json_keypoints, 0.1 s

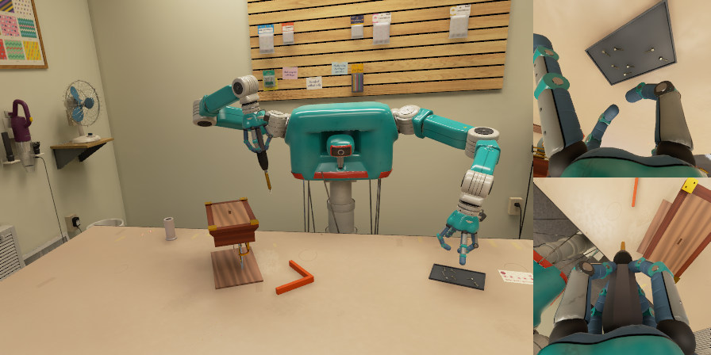R 395 -273 394, -1 16 -99, -2 -99 -16, 25, tips 0 -19 122, 20 0 122, 0 19 123, -18 0 122. L 556 323 95, 2 -24 -97, 8 97 -23, 18, tips 0 16 111, 96 0 108, 0 -16 111, -96 0 109. Base. Camera 1654 -10 643, -95 -19 -27, -17 98 -7
{"right": {"points": [396.6, -293.0, 512.0, 395.6, -251.2, 397.2, 394.8, -295.5, 389.9], "thumb": [0.0, -19.4, 122.4], "index": [19.6, 0.0, 122.4], "middle": [0.0, 18.9, 123.2], "ring": [-18.0, 0.0, 122.5]}, "left": {"points": [553.4, 351.5, 211.2, 557.2, 341.6, 90.1, 554.3, 305.0, 98.9], "thumb": [0.0, 15.6, 111.1], "index": [96.5, 0.0, 108.4], "middle": [0.0, -15.6, 111.3], "ring": [-96.3, 0.0, 108.5]}, "base": [0.0, 0.0, 0.000]}

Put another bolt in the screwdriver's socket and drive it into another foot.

{"right": {"points": [383.3, -332.6, 515.0, 384.3, -307.6, 396.7, 381.2, -337.4, 394.2], "thumb": [1.0, 4.6, 108.4], "index": [-14.4, -3.0, 98.4], "middle": [6.0, -15.0, 99.2], "ring": [11.0, -3.0, 103.4]}, "left": {"points": [567.1, 357.8, 201.6, 566.9, 364.6, 80.4, 572.5, 327.6, 84.1], "thumb": [0.0, 15.3, 111.5], "index": [96.2, 0.0, 108.3], "middle": [0.0, -15.7, 111.3], "ring": [-96.0, 0.0, 108.1]}}
